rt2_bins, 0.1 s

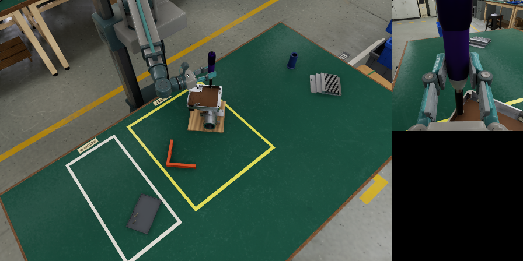R 564 43 234, 25 97 1, 97 -25 1, 29. Base. Camera 1283 -552 1185, -45 31 -84, 62 78 -5

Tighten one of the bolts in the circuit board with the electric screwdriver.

0 128 128 128 128 128 128 255 128 128 128
